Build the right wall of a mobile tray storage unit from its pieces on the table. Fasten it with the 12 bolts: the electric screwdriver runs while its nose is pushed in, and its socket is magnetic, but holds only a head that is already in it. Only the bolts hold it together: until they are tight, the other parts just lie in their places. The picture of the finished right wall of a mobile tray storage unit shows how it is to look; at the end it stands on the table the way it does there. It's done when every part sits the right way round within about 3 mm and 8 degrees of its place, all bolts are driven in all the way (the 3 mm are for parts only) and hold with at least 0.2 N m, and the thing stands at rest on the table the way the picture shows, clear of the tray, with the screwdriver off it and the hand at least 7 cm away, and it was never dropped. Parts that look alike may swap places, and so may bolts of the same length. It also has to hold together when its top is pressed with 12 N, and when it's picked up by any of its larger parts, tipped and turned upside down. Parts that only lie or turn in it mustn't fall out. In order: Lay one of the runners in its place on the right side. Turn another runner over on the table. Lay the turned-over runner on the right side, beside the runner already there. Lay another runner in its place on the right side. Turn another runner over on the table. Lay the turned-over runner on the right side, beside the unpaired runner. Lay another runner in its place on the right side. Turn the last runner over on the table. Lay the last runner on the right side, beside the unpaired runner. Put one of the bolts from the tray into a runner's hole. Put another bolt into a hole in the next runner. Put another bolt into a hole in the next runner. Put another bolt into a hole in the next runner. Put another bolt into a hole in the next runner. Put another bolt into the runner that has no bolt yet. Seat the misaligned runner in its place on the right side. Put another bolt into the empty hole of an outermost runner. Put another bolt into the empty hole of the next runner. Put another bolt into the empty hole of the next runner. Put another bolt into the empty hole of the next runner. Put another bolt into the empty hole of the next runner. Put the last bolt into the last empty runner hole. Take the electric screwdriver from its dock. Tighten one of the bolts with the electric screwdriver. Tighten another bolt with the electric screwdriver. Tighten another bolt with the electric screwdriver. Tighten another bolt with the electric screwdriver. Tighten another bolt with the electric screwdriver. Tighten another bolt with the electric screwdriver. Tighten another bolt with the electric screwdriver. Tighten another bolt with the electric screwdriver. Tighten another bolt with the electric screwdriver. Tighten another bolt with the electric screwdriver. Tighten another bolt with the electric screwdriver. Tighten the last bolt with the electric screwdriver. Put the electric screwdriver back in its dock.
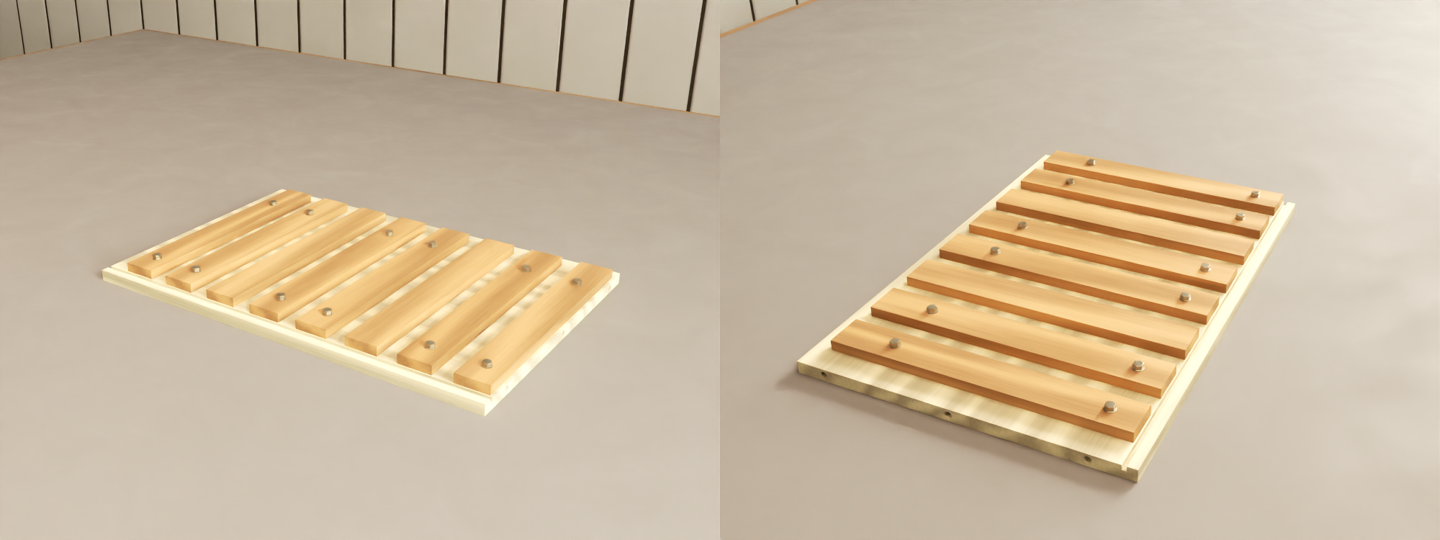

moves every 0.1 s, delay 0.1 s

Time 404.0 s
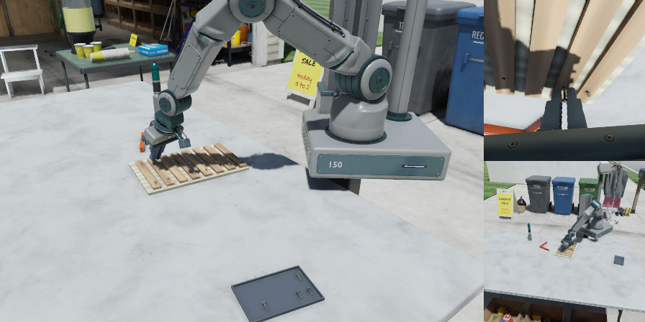C527 R434634519462587531436499423006e504515472

hold
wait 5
R500501500501500499500
R500502501502500499500
R501503500502500499500
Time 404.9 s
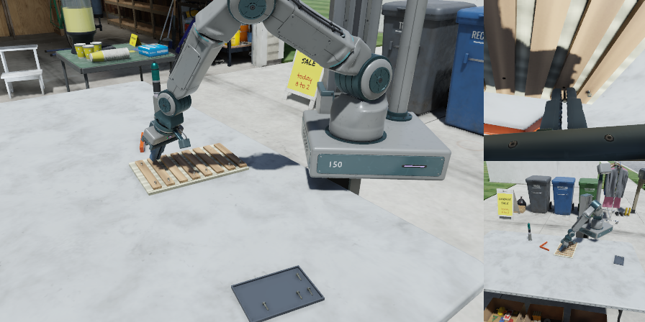C527 R433634519463587532437501423006e504516470

R501503501
R500503500
R500503500
R500503499
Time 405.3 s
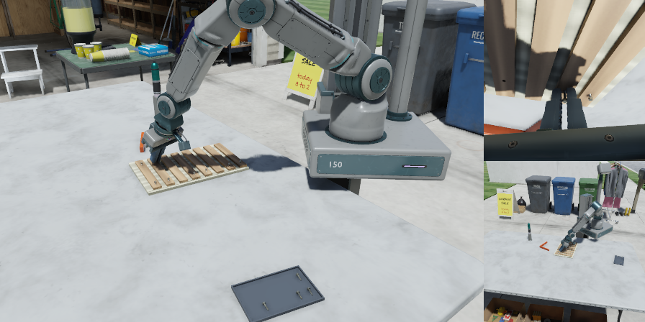C527 R434635519463587532436502423006e504517469

R500503500
hold
hold
hold
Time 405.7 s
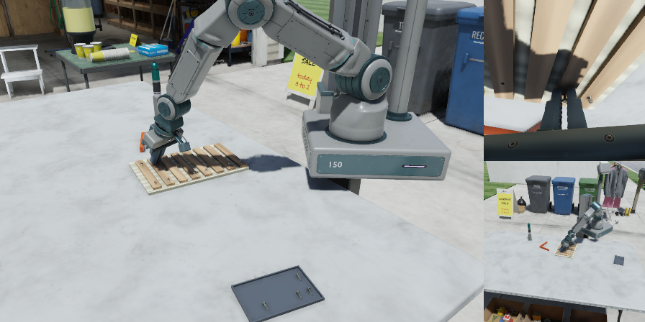C527 R434636519463587532436502423006e504518469

hold
hold
R500500500500500500514
R500500500500500500505
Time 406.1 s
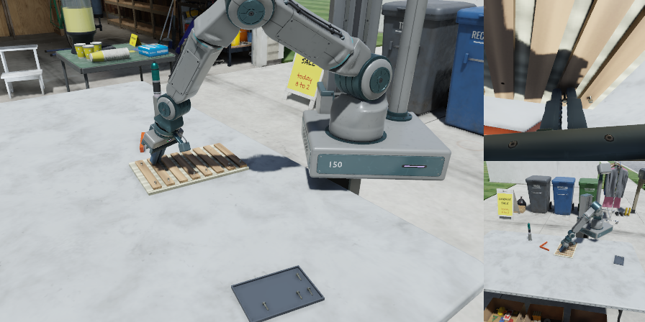C527 R434636519463587532436502423015e504518469

hold
hold
hold
hold
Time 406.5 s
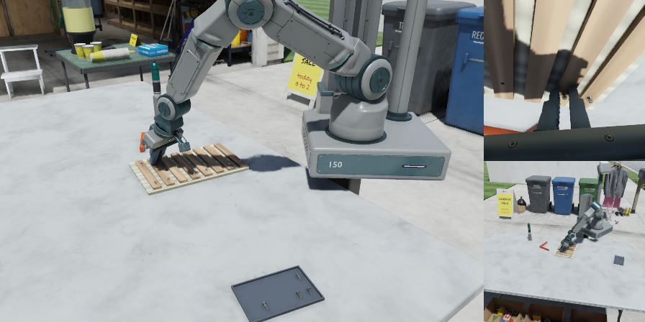C527 R434636519463587532436502423011e504518469

hold
hold
hold
hold
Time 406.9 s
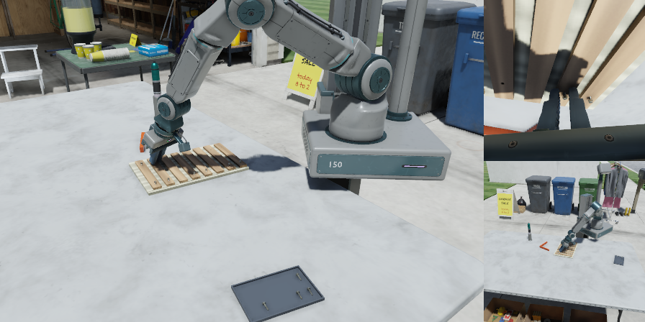C527 R434636519463587532436502423011e504518469

hold
hold
hold
hold
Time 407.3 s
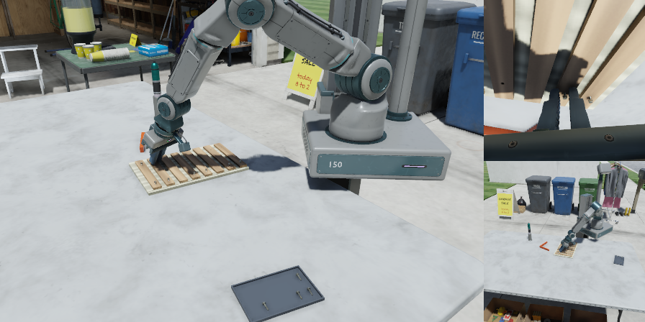C527 R434636519463587532436502423011e504518469

hold
hold
hold
hold
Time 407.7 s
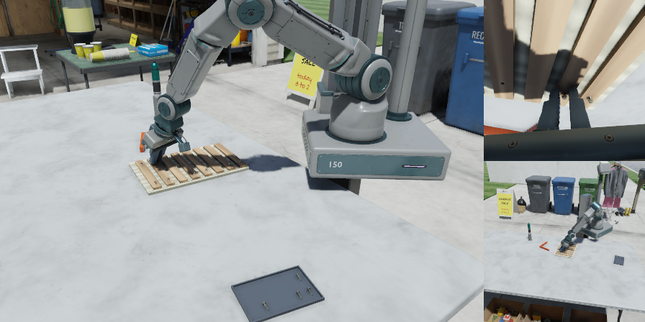C527 R434636519463587532436502423011e504518469

hold
hold
hold
hold
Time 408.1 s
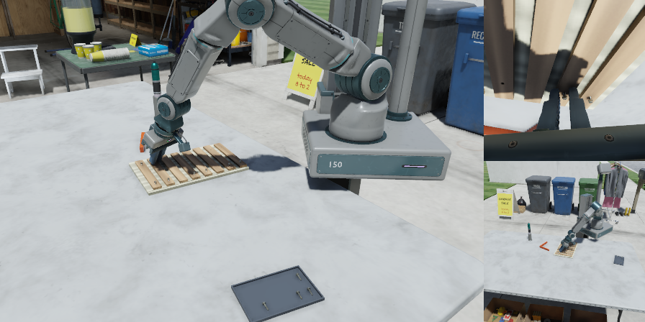C527 R434636519463587532436502423011e504518469

hold
hold
hold
hold
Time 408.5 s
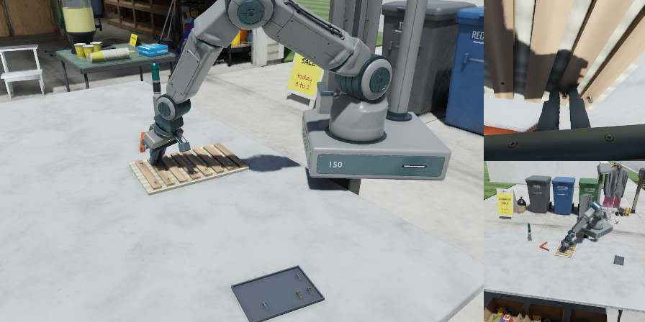C527 R434636519463587532436502423011e504518469

hold
hold
hold
hold
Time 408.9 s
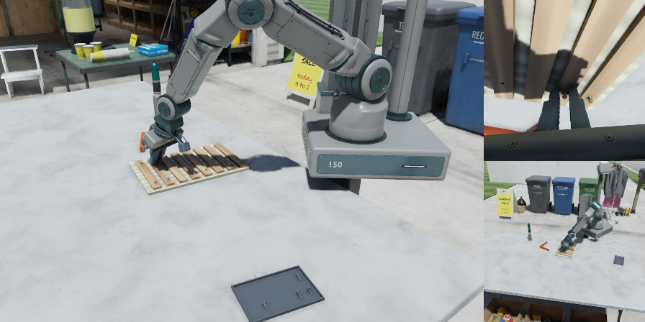C527 R434636519463587532436502423011e504518469

hold
hold
hold
hold
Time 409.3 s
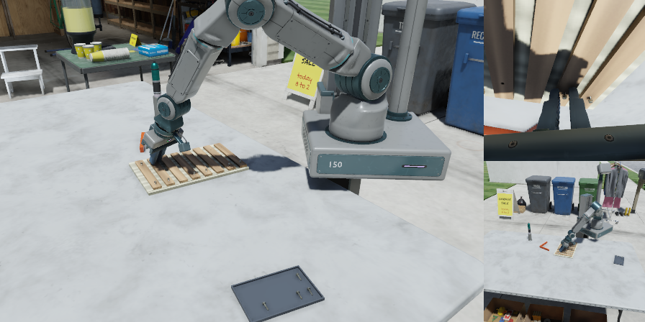C527 R434636519463587532436502423011e504518469

hold
hold
hold
hold
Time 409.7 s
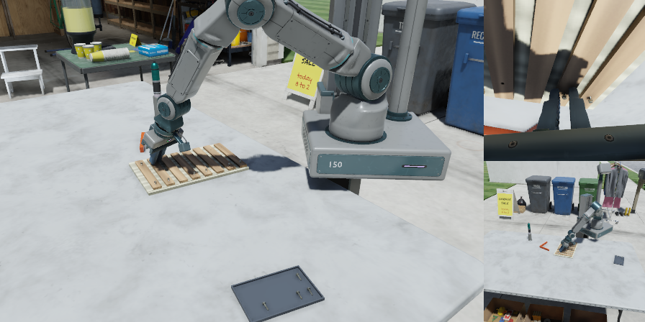C527 R434636519463587532436502423011e504518469

hold
R502492497499501499500
R505482494498501498500
R511478481495502495500
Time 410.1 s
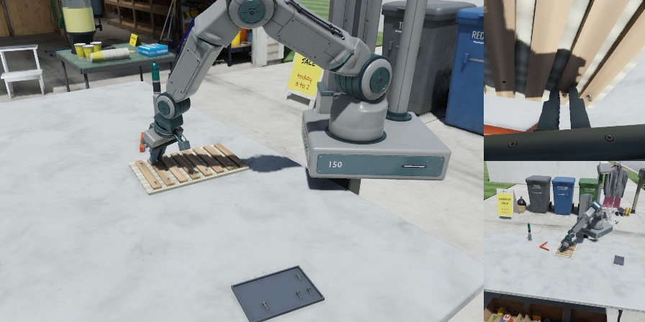C527 R434633518465588531436501423011e506516468

R519483467493504492500
R525490455491505490500
R527495450491505489500
R527497450490505489500
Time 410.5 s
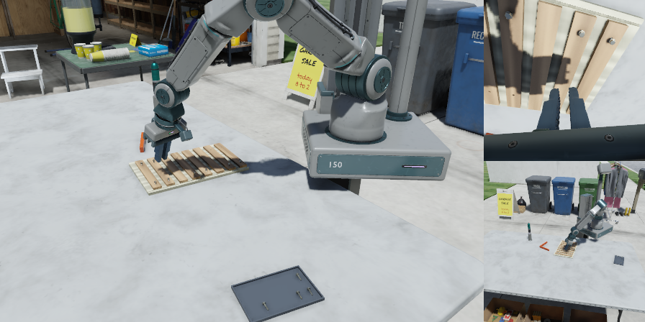C527 R444627501478595522431501427011e514512458

R527499450490504490500e516496483
R527500450490504490500
R528500449489505490500
R527499449489505490500
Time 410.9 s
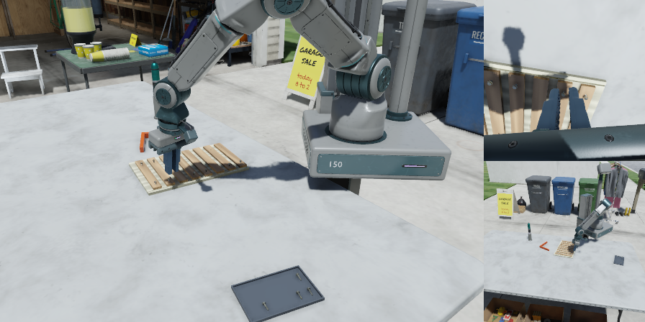C527 R455627480493599509427501432011e521510452

R527499451489505491500
R526499451489504491500
R526498450489504491500
R526498449489504491500
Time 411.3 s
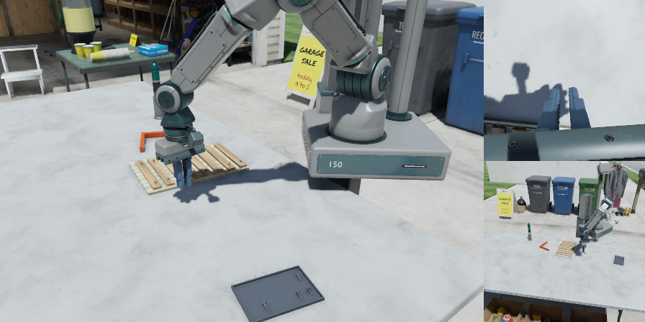C527 R467626459506600494423501436011e525507451

R527499448489505491500
R527499449488505491500
R527499450488504492500
R527500452488504492500
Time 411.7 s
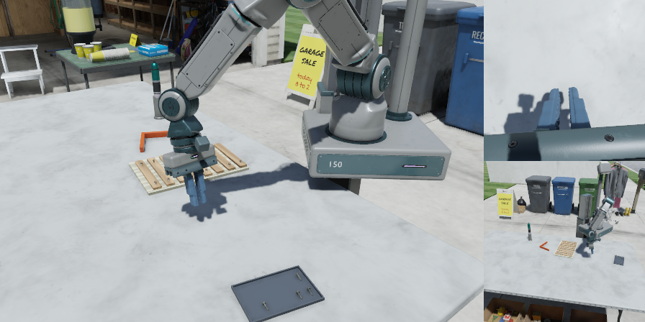C527 R478626438517596477419501442011e528505450

R528500453488505492500
R527500452488505492500
R527501451487505493500e502503495
R526501450487504493500
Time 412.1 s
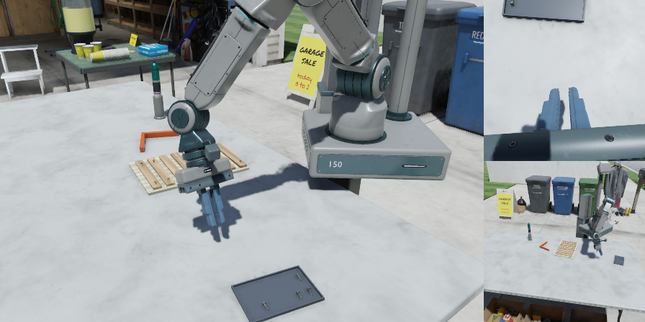C527 R490626418525588460415500447011e529505449

R526500451488504493500
R526499452488505493500
R527499452487505493500
R526500451487504494500
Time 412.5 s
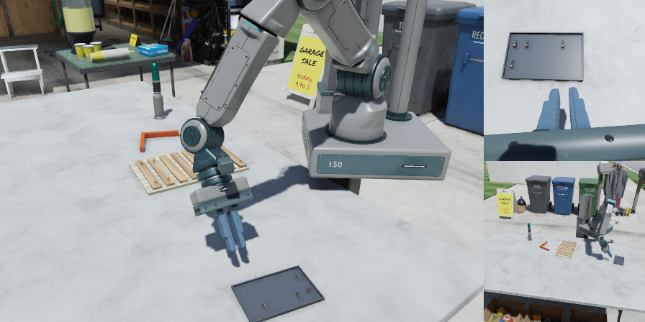C527 R501626397531577444412501453011e529508446

R524501450487504494500
R521509458488504495500
R515519471490504496500
R508522485493503497500
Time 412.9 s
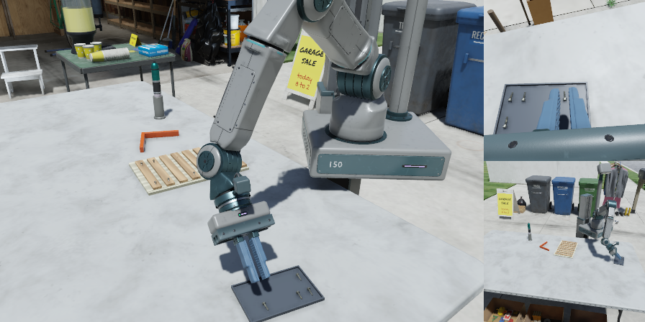C527 R510630380533564431409500458011e526514442

R503518493
R501510498
R500504500
hold
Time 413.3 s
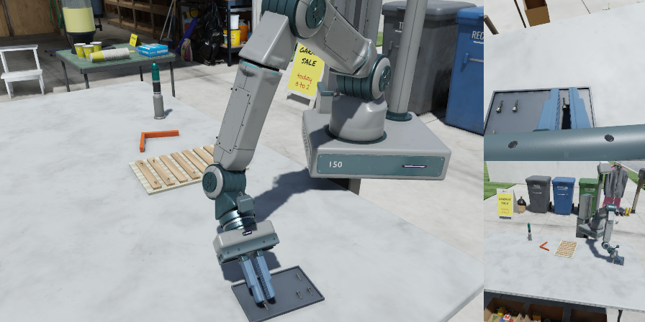C527 R511635378533561428409500459011e524519441

hold
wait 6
R500502501500498500500
R500506502500496500500
R500507502500496500500
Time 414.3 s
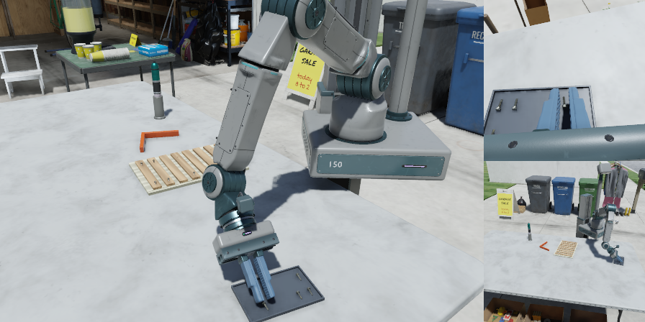C527 R511635378534562429410500457011e523520440

R500506501
R501505501
R501505500
R500503500
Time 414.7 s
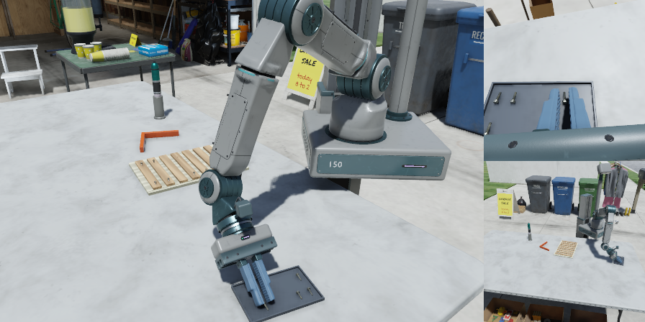C527 R511638379536562430411500454011e522522440

hold
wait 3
R500501500500500500489
hold
hold
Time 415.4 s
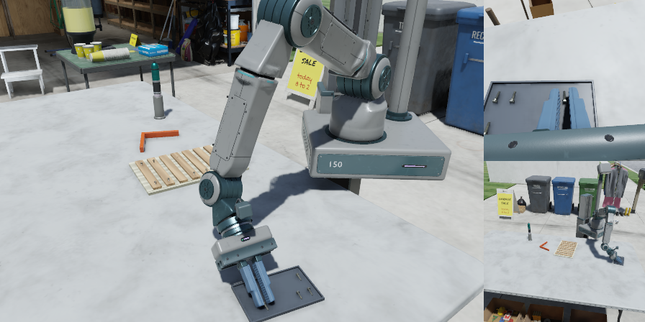C527 R511638379536561429411500455006e522523440

hold
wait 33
R500497501501500501500
R499487503502500501500
R497477509503500501500
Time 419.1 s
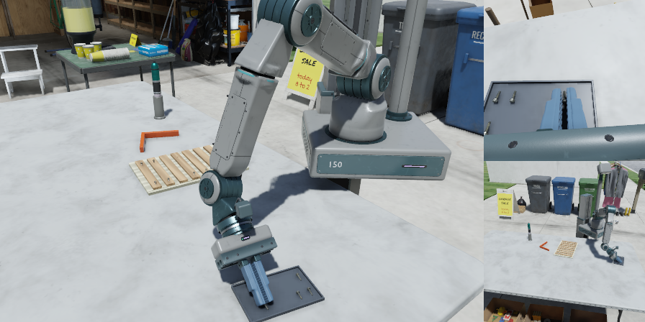C527 R511636379535562430411500455006e523520440

R493471521506500503500e517469510
R488473533509501505500
R484482542511501506500
R481493548512501505500
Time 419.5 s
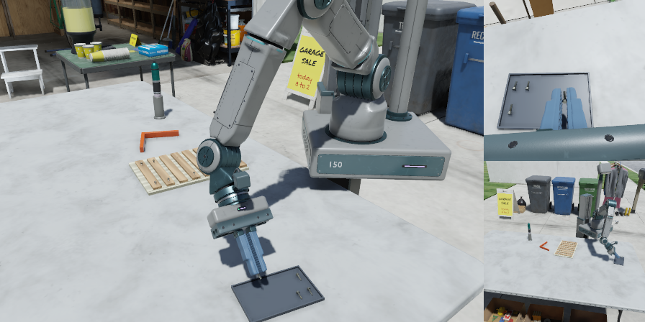C527 R506626392530572437410499456006e529508446

R479499550513501505500
R480500551513501506500
R480500550512501506500
R480500549512501506500
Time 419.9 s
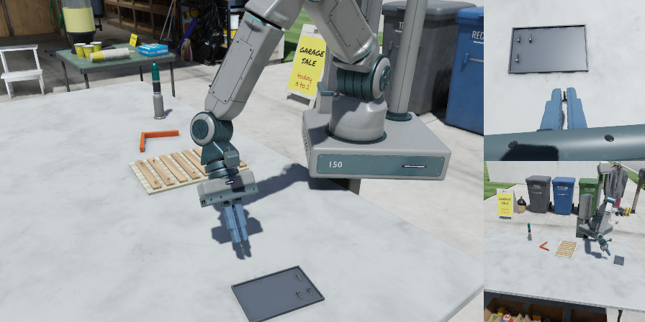C527 R498625413523584450410499457006e531502450

R480500548512501505500
R480500549513501505500
R479500549513501505500
R479500549513501506500
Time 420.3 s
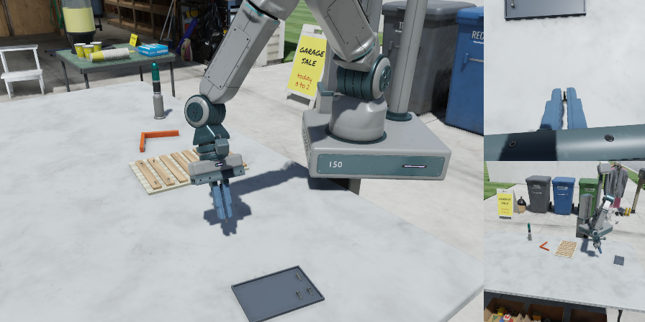C527 R489625433516592465409500459006e531500453

R480499551512501506500
R481499552512501506500e500501500
R480500551512501505500
R481501549513501505500
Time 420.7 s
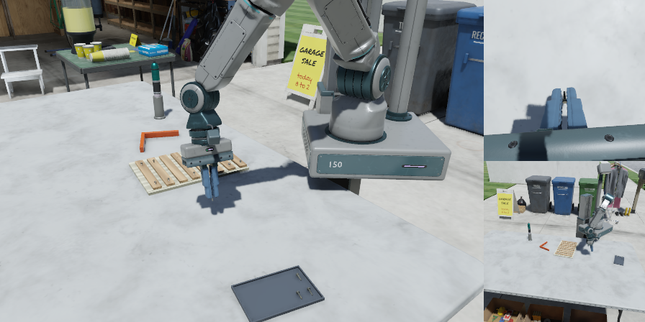C527 R481625454508598481408500460006e531500454

R480499550513501505500
R481499550513501505500
R480500549513501506500
R479501548512501506500
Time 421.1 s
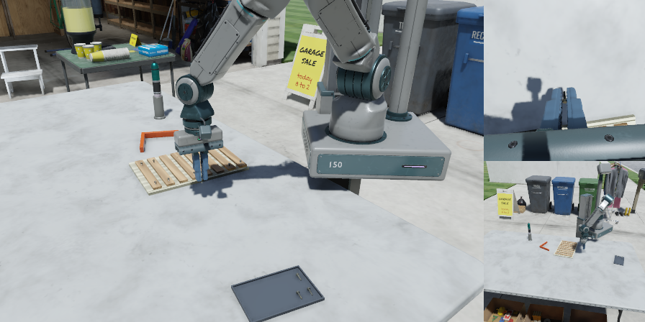C527 R472625475500600499408500461006e528502453

R479500549512501505500
R479500550513501505500
R480501549513501505500
R480502548513501505500
